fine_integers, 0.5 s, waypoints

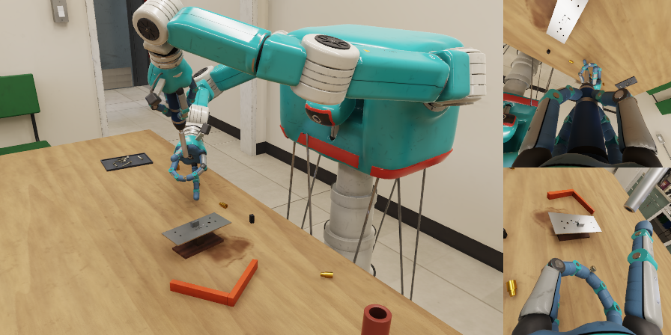R 428 -157 855, 50 71 -50, 73 -66 -20, 0, tips 0 -5 111, 85 0 118, 0 7 112, -75 0 122. L 487 -59 1069, -28 -41 -87, 96 -7 -28, 24, tips 0 17 122, 19 0 122, 0 -20 122, -19 0 122. Base. Camera 860 783 1315, -51 -77 -38, -83 55 1
42824,-15749,85545,-21752,-8247,-11094,0,0,-478,11145,8468,0,11776,0,652,11161,-7493,0,12168,48711,-5887,106942,20904,20755,-7710,2381,0,1741,12186,1863,0,12204,0,-1980,12215,-1880,0,12200,0,0,0

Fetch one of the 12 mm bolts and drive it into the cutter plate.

42820,-15747,85547,-21755,-8247,-11096,12,0,50,10720,8497,0,11718,0,-340,10369,-7500,0,12162,47709,-7232,102902,23282,16974,-7394,964,-100,-783,10568,-1644,-400,9600,-200,2099,8233,2111,-300,8507,23,-3,5
